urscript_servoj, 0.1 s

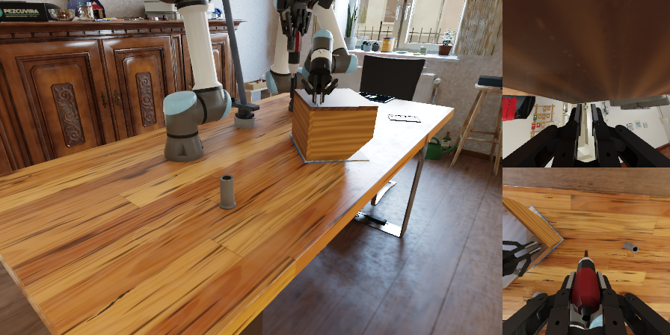R joints -5 -12 90 78 90 -8, 466 -319 420, 0 0 -100, 6 -100 0, 30. L joints 36 16 117 182 71 160, 454 -132 232, 39 -69 -62, 89 45 6, 13. Camera 989 -1130 489, -58 69 -43, 76 64 1
servoj([-0.0836, -0.2049, 1.5664, 1.3596, 1.5718, -0.1456]) # right
rq_move(164) # right
servoj([0.6312, 0.2840, 2.0342, 3.1741, 1.2359, 2.7957]) # left
rq_move(216) # left

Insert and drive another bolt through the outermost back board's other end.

servoj([-0.0821, -0.2034, 1.5626, 1.3563, 1.5713, -0.1441]) # right
rq_move(195) # right
servoj([0.6312, 0.2831, 2.0338, 3.1729, 1.2359, 2.7957]) # left
